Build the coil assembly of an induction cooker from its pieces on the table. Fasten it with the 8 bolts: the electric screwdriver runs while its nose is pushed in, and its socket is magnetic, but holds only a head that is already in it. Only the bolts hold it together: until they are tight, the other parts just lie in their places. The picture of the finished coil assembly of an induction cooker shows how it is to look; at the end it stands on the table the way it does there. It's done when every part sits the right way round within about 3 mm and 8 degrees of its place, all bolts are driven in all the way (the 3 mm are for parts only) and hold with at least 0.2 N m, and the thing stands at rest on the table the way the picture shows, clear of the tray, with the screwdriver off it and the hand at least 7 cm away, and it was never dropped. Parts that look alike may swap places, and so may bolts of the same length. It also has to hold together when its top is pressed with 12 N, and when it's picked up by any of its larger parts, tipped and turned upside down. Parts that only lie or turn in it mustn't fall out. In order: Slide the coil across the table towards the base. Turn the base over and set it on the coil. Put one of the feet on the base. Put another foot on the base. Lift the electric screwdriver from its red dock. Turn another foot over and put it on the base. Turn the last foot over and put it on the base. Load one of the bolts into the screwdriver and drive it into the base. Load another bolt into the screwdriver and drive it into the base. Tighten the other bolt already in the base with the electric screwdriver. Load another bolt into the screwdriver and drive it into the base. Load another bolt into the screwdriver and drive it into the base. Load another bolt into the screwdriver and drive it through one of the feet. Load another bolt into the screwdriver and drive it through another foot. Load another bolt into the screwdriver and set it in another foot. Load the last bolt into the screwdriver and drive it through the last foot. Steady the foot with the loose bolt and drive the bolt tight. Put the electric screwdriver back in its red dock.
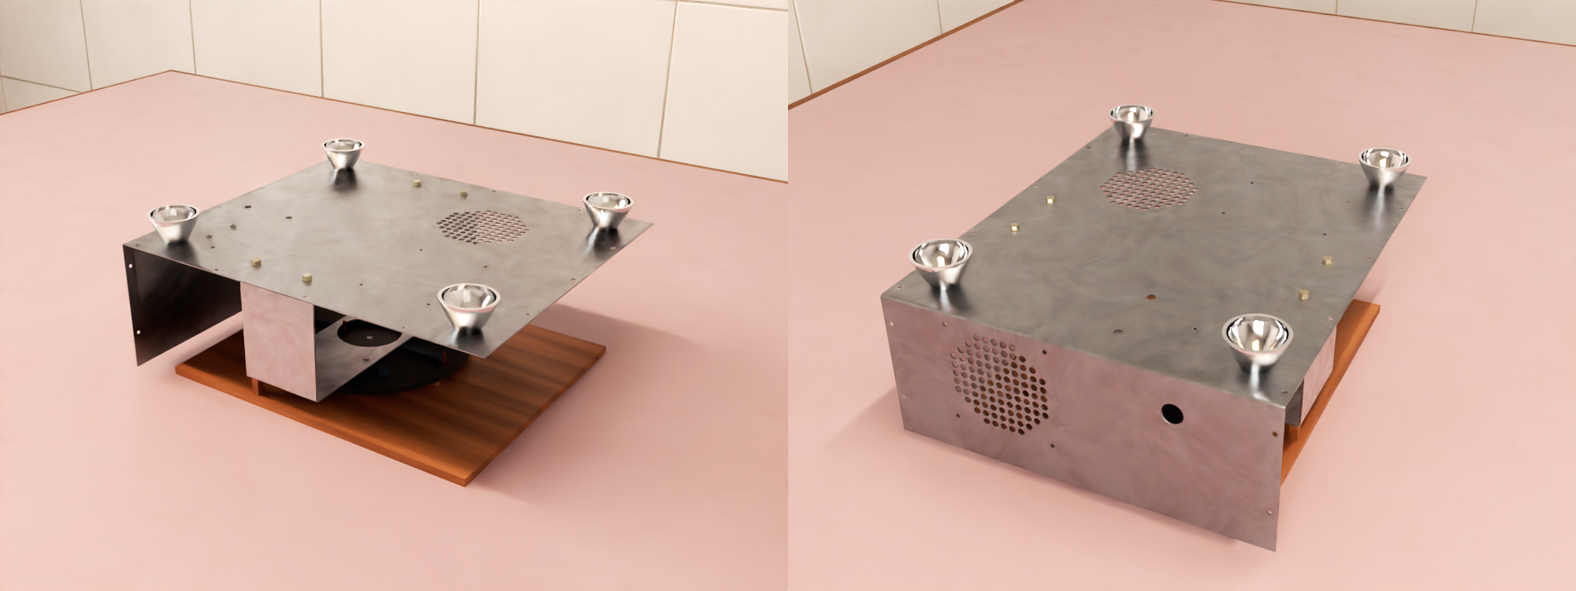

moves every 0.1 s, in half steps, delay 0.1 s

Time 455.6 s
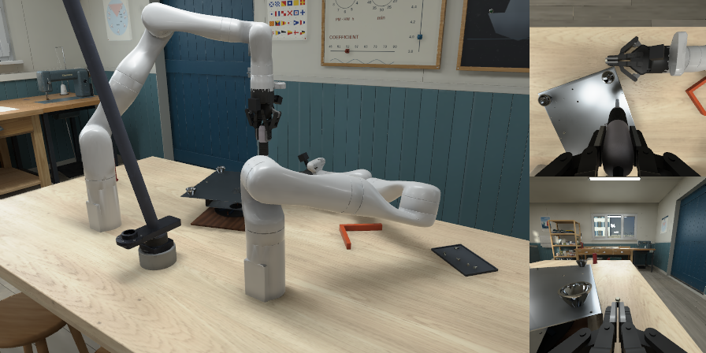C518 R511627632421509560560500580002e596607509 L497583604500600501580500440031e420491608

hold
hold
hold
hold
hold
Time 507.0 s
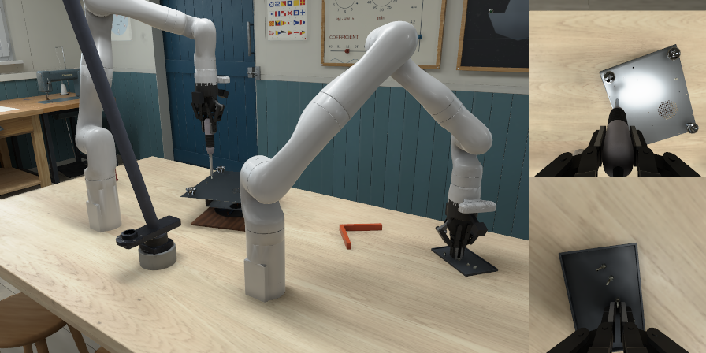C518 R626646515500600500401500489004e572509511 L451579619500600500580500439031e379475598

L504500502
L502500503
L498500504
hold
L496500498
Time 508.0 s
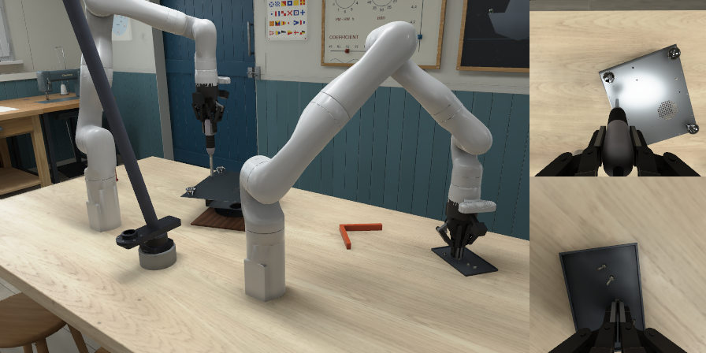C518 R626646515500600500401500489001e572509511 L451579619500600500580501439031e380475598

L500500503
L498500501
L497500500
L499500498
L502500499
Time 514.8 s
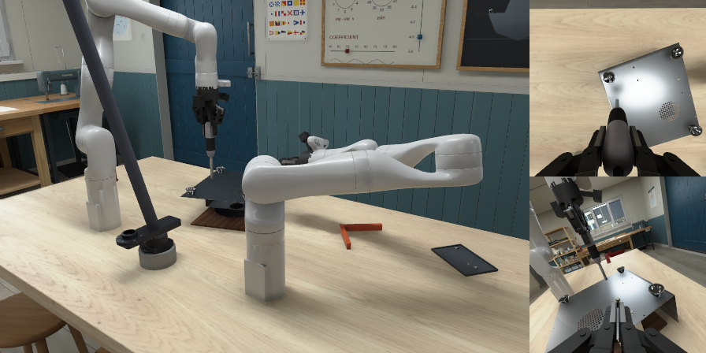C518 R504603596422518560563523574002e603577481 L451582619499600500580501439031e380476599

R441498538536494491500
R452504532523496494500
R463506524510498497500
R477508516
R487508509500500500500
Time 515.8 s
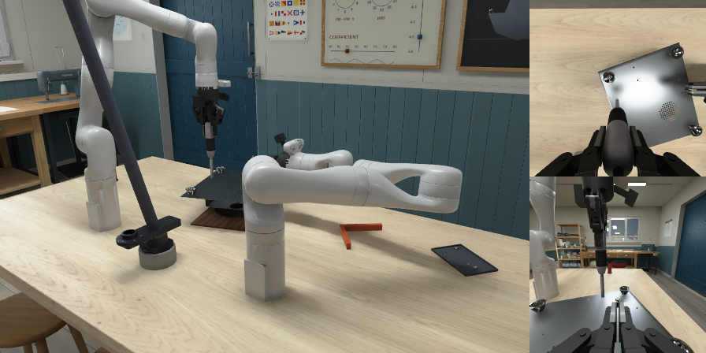C518 R490603605421509560560500580002e602591494 L451582619499600500580501439031e380476599

hold
hold
hold
hold
hold
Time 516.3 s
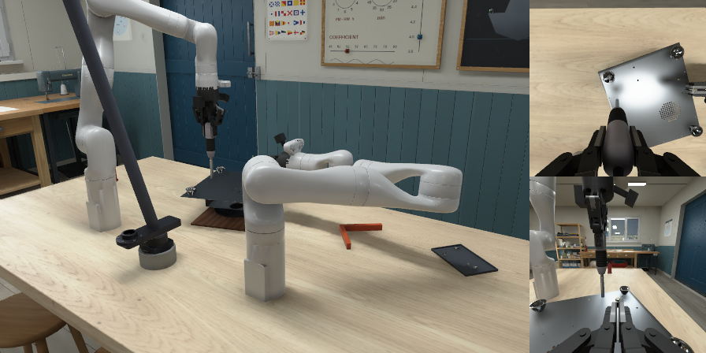C518 R490603605421509560560500580002e602591494 L451582619499600500580501439031e380476599

hold
L498508501
hold
hold
hold
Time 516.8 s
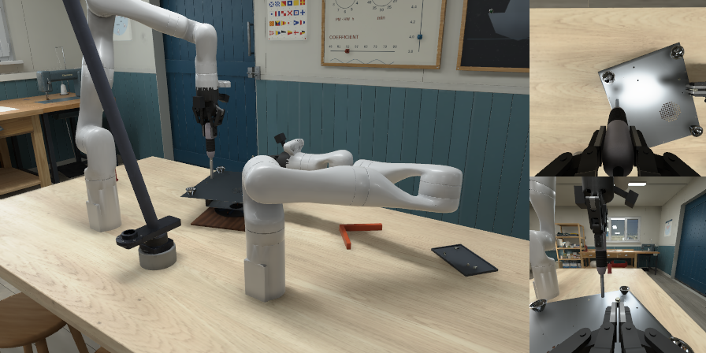C518 R490603605421509560560500580002e602591494 L451582619500600500580500439031e380476599

hold
hold
hold
hold
L500506500
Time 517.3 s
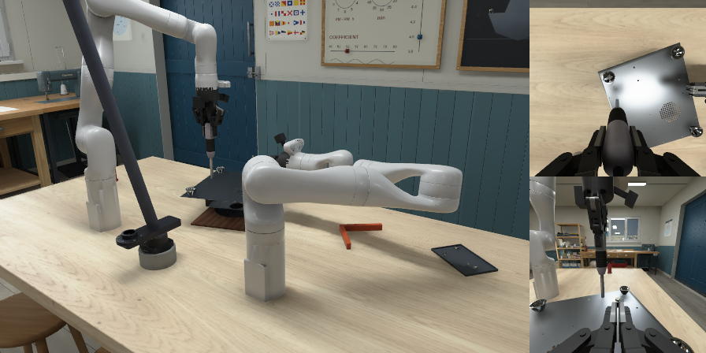C518 R490603605421509560560500580002e602591494 L451582619500600500580500440031e380476599

Le499502508
hold
hold
hold
L500506500
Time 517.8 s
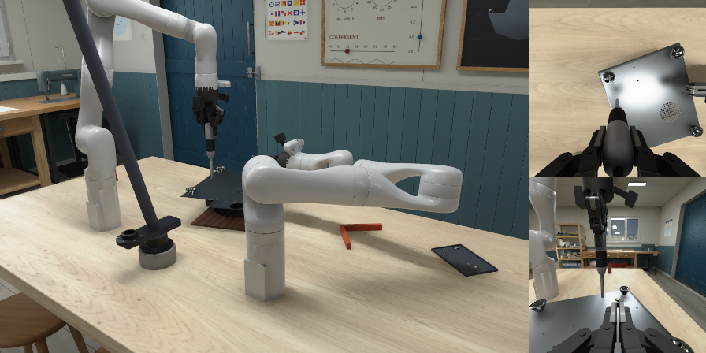C518 R490603605421509560560500580002e602591494 L451582619500600500580500440031e380476600

hold
hold
hold
hold
hold
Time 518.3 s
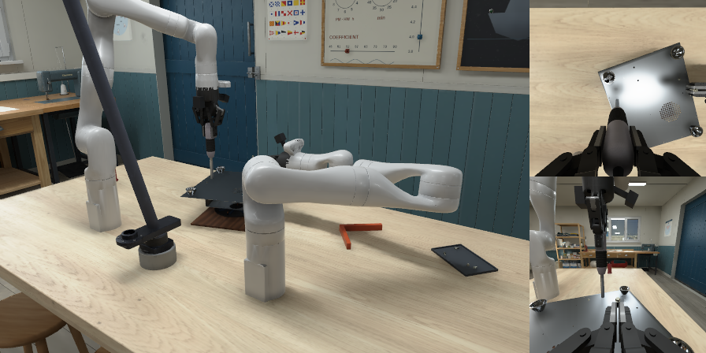C518 R490603605421509560560500580002e602591494 L451582619499600500580500440031e380476600

hold
hold
hold
hold
hold
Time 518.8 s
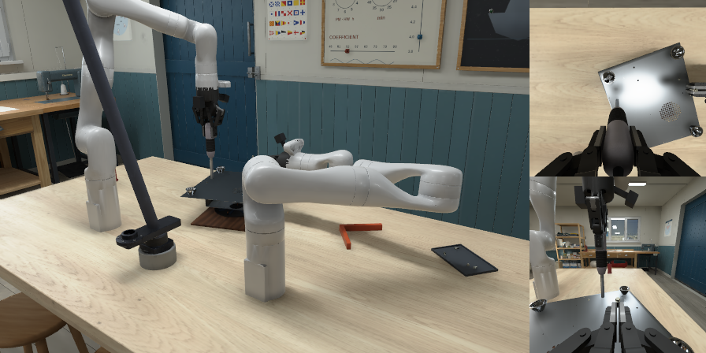C518 R490603605421509560560500580002e602591494 L451582619499600500580500440031e380476600

hold
hold
hold
hold
hold
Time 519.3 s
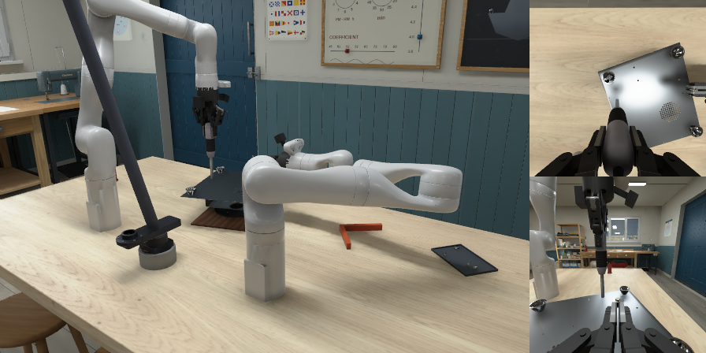C518 R490603605421509560560500580002e602591494 L451582619499600500580500440031e380476600

hold
hold
hold
L500502500
L500498500
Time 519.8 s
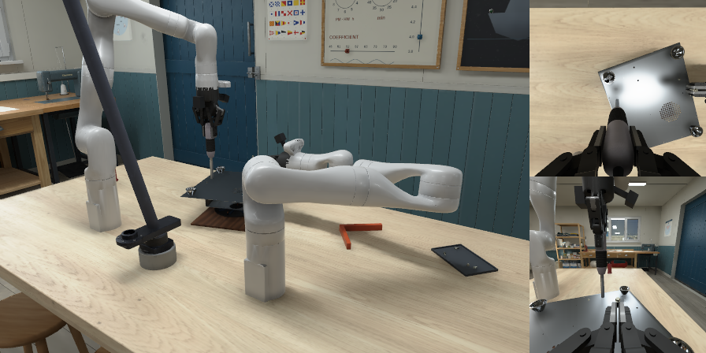C518 R490603605421509560560500580002e602591494 L451582619499600500580500440031e380476600

L500492500
L499482498
L500468497
L510452493
L519446489
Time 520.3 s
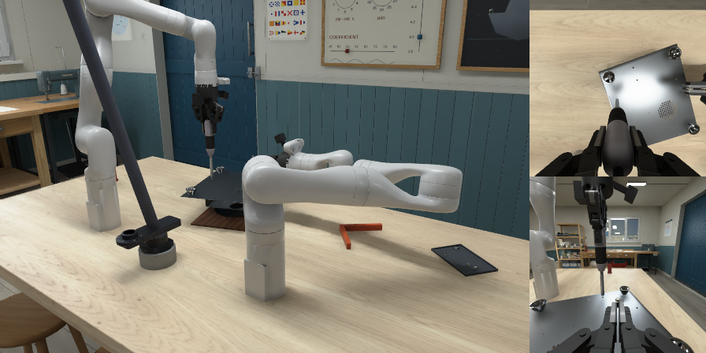C518 R490603605421509560560500580002e602591494 L451577619500600500580500440031e379475598

L535436480
L548432470
L562436463
L569442459
L575450458
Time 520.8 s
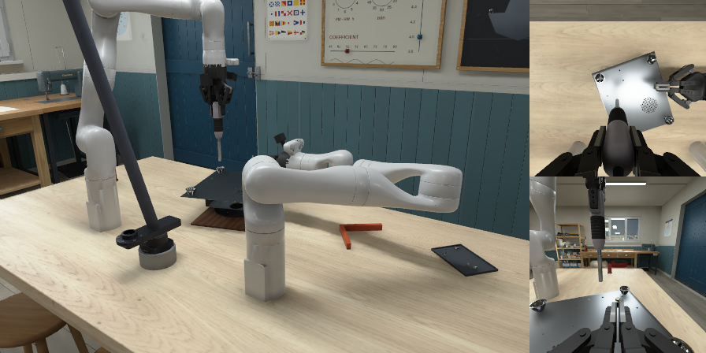C518 R490603605420509560560500580002e602591495 L463561612500600500580500440031e387477601

L577460456
L571476461
L560488471
L547498486
L535506497
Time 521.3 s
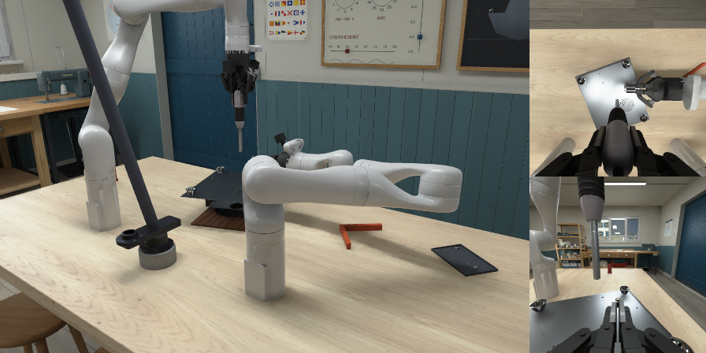C518 R490603605420509560560500580002e602591495 L481553602499600500580501439031e405483604

L524510505
L517510507
L513506508
L509502506
L504498502
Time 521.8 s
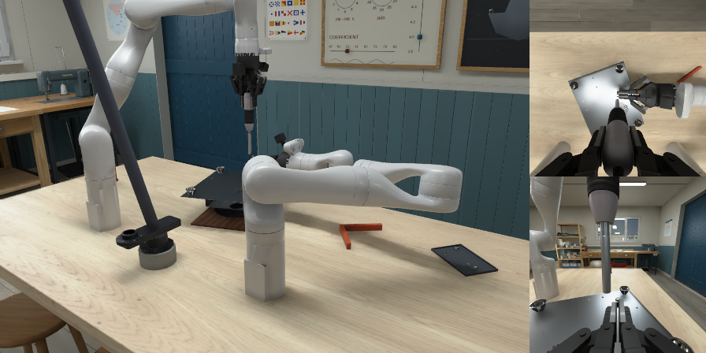C518 R490603605421509560560500580002e602591494 L487556604500600500580500440031e409485605

hold
hold
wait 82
L501500502
L504502505
L504504509
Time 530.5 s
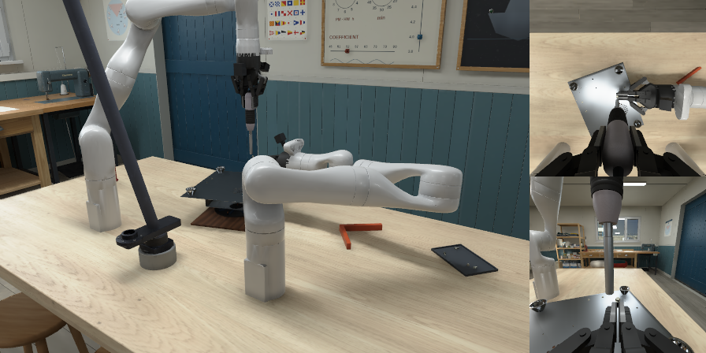C518 R490603605421509560560500580002e602591494 L487556604500600500580500439031e409485606

L507506513
L506506508
R500498500 L504504505
L503500500
L500500500
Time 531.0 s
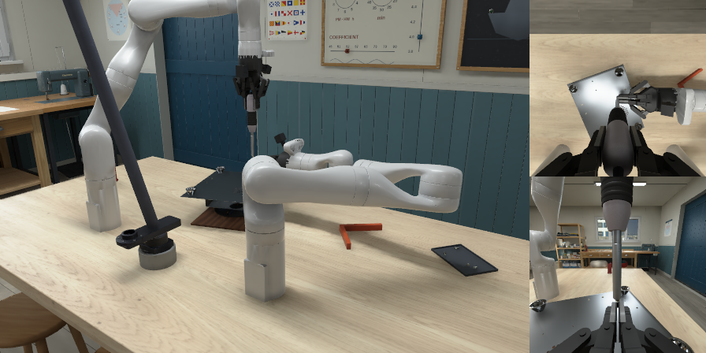C518 R491603605421509560560500580002e602591494 L488558606500600500580500440031e410486607

L500502500
R500500500
hold
hold
L499502498
L500502497
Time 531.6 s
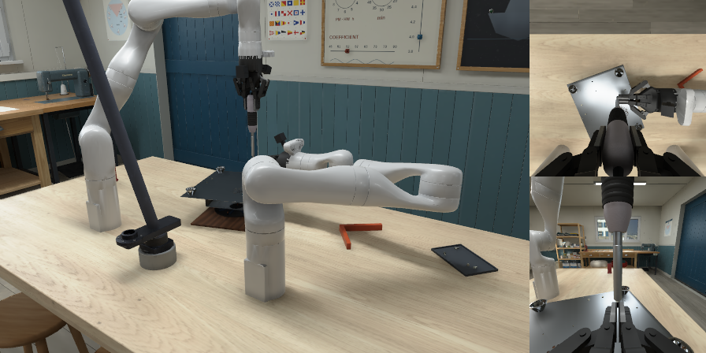C518 R491603605421509560560501580002e602591495 L488558606500600500580500439031e410486607

hold
L503502500
hold
L500504500
L499506498
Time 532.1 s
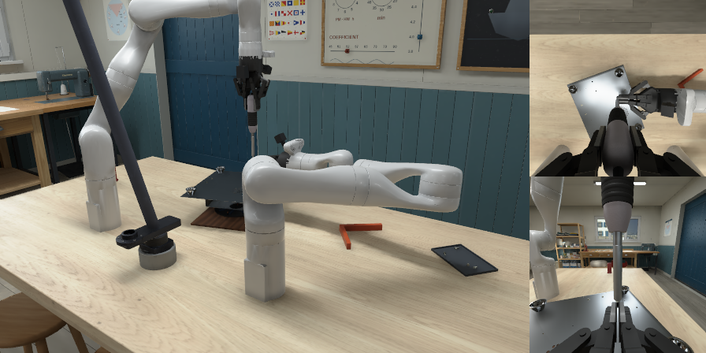C518 R491603605421509560560501580002e602591495 L489558606499600500580501440031e411486606

L500506500
L500508500
L500510500
L502510499
L502510499
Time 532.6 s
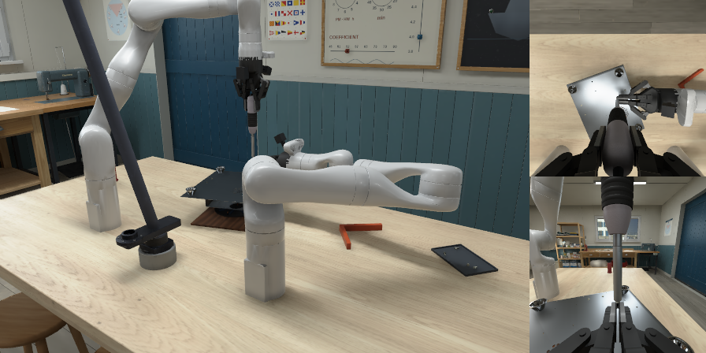C518 R491604605421509560560501580002e602591495 L489559606500600500580501440031e411486606

hold
hold
L500504500
L502500499
L500500500
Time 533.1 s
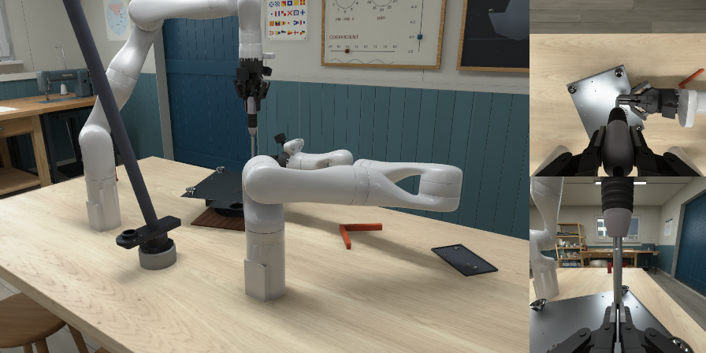C518 R491603605421509560560500580002e602591495 L489559606499600500580501440031e411486606

hold
hold
hold
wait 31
R500500500500500500514
R500500500500500500506
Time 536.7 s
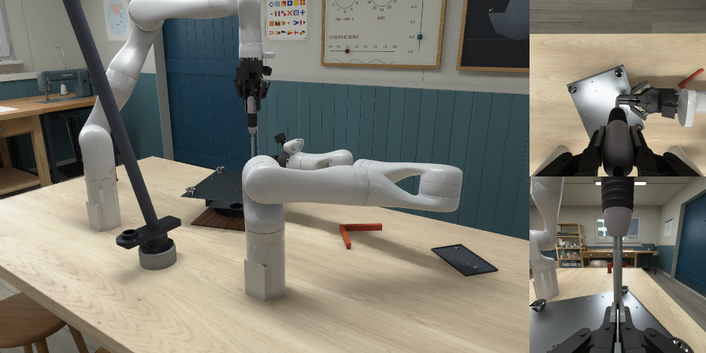C518 R491603605421509560560500580002e602591495 L489559606500600500580501440031e411486606

hold
hold
hold
hold
hold
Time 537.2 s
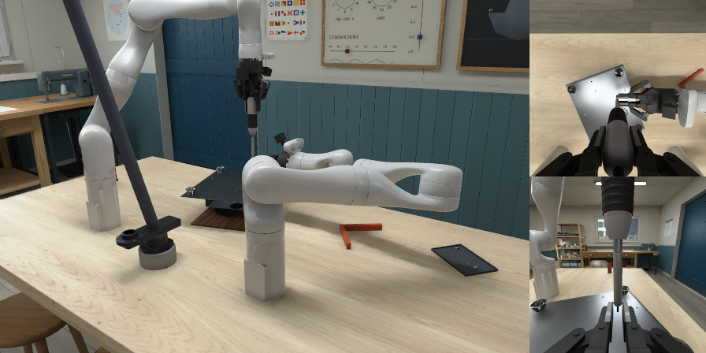C518 R491603605421509560560500580012e602591495 L489559606500600500580500439031e410486607

R500500500
L500496500
L500482500
L499464498
R506498495 L503468493
R515498489 L508490487
R531496478496502501500 L512512476
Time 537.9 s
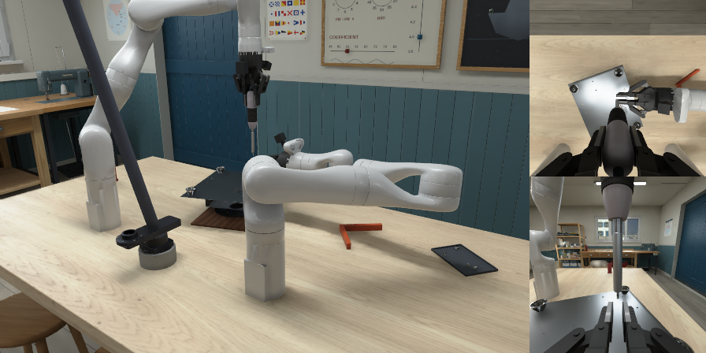C518 R491603604421509560560500580012e602591492 L489554605500600500580500440031e412486606

R543496467491502504500 L516518464
R557498459479504508500 L519524459
R562504453465504513500 L521530460
R566508452450508516500 L516532474
R568516453441512521500 L508530484e506504505
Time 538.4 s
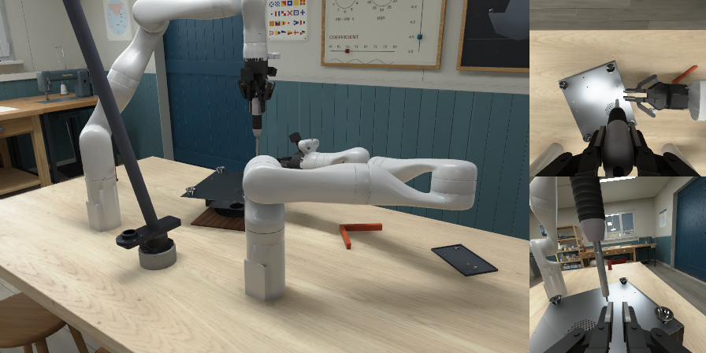C518 R505603594422515561563521575012e603576475 L494561596500600500580501439031e416488603

R569518455436514521500 L504530495
R571518455435516523500 L500530497
R571518455435520523500 L500528500
R569520455435522523500 L500528500
R569520455436526521500 L500526500
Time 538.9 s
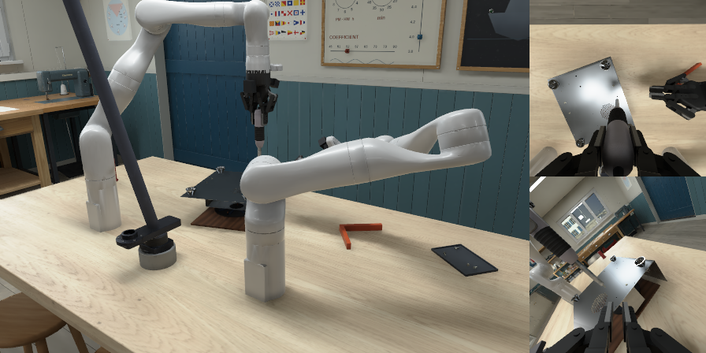C518 R523608581426535558562569538012e596545464 L494569594500600500580500439031e417489604

R569518455438528520500 L500524500
R570516454438530520500 L500516500
R569516455440530519500 L498510501
R569516455440534516500
R566518455442536515500 L500500500
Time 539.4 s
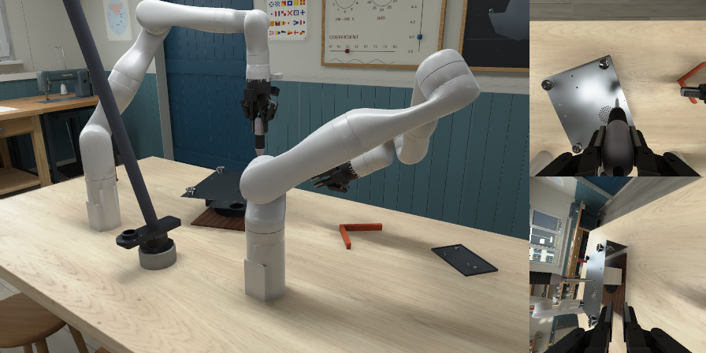C518 R543613567434555552546584471012e583519466 L494575594500600500580500440031e417489605

R564518456445536516500
R563520457447538516500
R563518457449540512500
R563516457451540511500
R562514460453542510500
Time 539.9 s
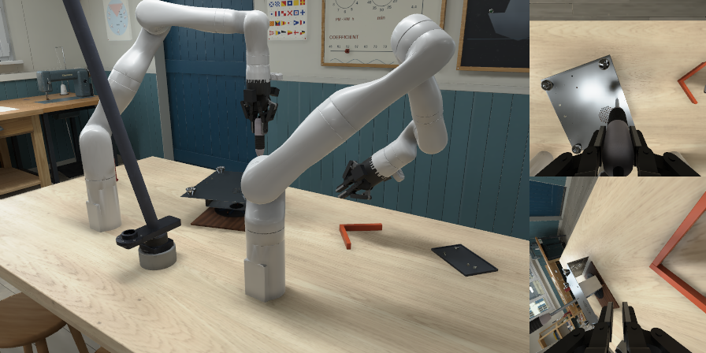C518 R559617556443568546519565427012e574506474 L494575594500600500580500439031e417489605

R563518461454544508500
R562516460457544509500e481480529
R562516460459544508500
R561516458459546505500
R561514461461548504500
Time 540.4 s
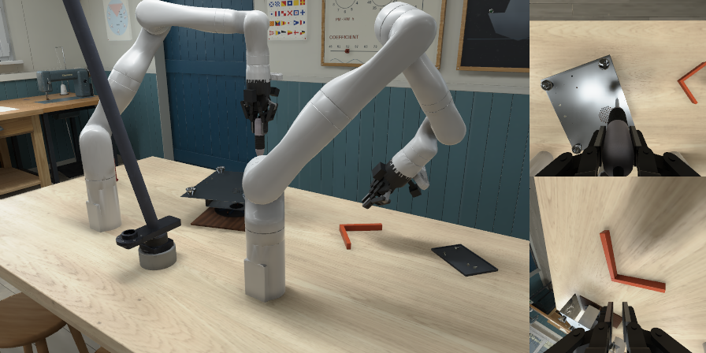C518 R577621544455582536474527407012e569500482 L494575594500600500580500439031e417489605

R562514460462548503500
R558516460465548503500
R559514462467550502500
R559512462468550501500
R559512462470550500500
